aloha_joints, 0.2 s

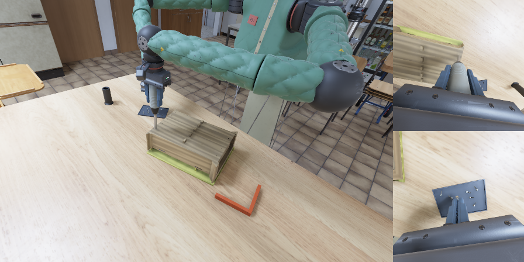R joints 86 40 -114 112 -107 60 24, 679 -116 57, 7 9 -99, 79 -61 0, 2. L joints 80 39 -84 103 81 -91 -88, 776 129 235, 1 0 -100, 47 -88 0, 37. Torso joints 729. Base. Camera 1028 725 621, -48 -61 -63, -83 55 9
[1.399, 0.686, -1.473, 1.802, 1.420, -1.590, -1.543, 0.34, 1.508, 0.702, -1.994, 1.955, -1.865, 1.055, 0.426, 0.01, 0.729, 0.000, 0.000, 0.000]

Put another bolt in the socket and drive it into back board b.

[1.407, 0.688, -1.467, 1.806, 1.424, -1.592, -1.542, 0.24, 1.532, 0.794, -1.979, 2.015, -1.870, 0.875, 0.212, 0.00, 0.715, 0.000, 0.000, 0.001]
